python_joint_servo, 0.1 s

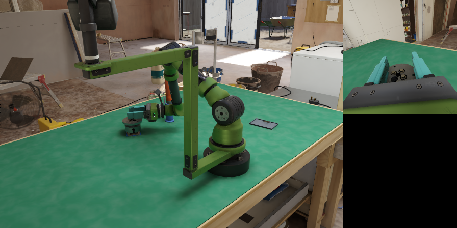R joints -8 53 -25 117 85 120 -19, 487 76 98, 65 76 -3, 76 -65 1, 56. Camera -605 806 596, 69 -62 -37, -67 -74 -3
arm.servo_j([-0.137, 0.924, -0.440, 2.037, 1.487, 2.095, -0.339])
arm.gripper.move(0.056)

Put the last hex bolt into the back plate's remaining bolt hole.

arm.gripper.move(0.062)
